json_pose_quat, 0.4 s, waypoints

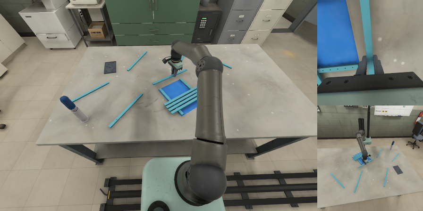R 736 19 39, 1 0 -100, 86 51 0, 16. Base. Camera 5 149 670, 57 -1 -82, -2 -100 0
{"arm": {"position": [0.736, 0.019, 0.039], "rotation": [0.003, 0.496, 0.868, 0.001], "gripper": 0.016}, "base": [0.000, 0.000, 0.000]}

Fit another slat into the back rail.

{"arm": {"position": [0.636, -0.019, 0.059], "rotation": [0.001, 0.458, 0.889, 0.002], "gripper": 0.000}}
